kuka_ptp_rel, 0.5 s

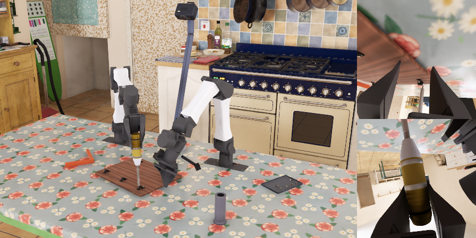R joints 44 23 80 16 91 1, 471 94 960, 65 60 -47, -68 74 2, 36. L joints 16 6 123 27 70 -35, 378 170 783, 27 -44 -86, 83 55 -2, 55. Camera 1764 1012 1600, -83 -47 -32, -49 87 -1

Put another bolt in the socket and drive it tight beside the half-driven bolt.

R: PTP_REL {A1 0.00, A2 0.18, A3 0.11, A4 1.44, A5 0.05, A6 -0.10}
R: GRIP(26.2)
